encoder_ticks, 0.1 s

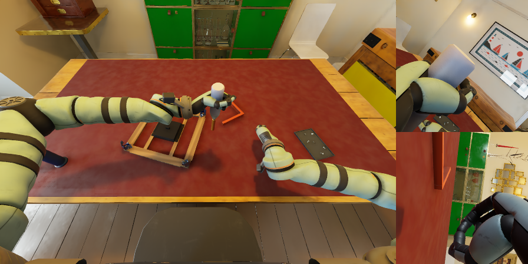R joints 33 68 -58 134 6 -95 73, 474 -289 71, 55 -59 -60, 83 49 28, 0, tips 15 34 89, 16 45 90, 5 38 53. L joints 81 49 -78 113 52 16 104, 409 -96 284, -55 -83 2, -83 55 -10, 0, tips 30 -55 86, 17 -30 60, 5 -29 59. Torso joints 193. Base. Head 0 46. Camera 170 -1 538, 54 0 -84, 0 -100 0
2426,2823,1389,3568,2118,968,2878,0,15,34,89,16,45,90,5,38,53,2969,2611,1166,3337,2642,2235,3226,0,30,-55,86,17,-30,60,5,-29,59,193,0,0,2048,2047,2571

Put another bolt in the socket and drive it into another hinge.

2469,2722,1309,3551,2031,899,2783,0,15,38,88,16,42,89,5,38,53,3037,2548,1137,3247,2630,2259,3255,0,28,-59,83,18,-38,46,5,-40,47,193,0,0,2048,2045,2571
